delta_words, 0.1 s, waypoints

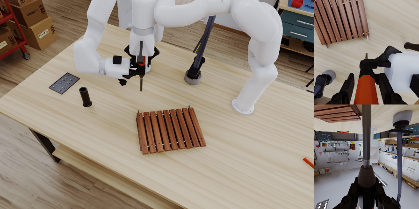R -31 638 714, 100 0 -3, 3 0 100, 30. L -23 589 715, 0 100 0, -100 0 2, 52. Camera 887, 6 78 62, 100 -8 0

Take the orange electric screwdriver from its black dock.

R left 1 up 1 tipaway 0 close 30 L right 0 tipaway 0 close 40
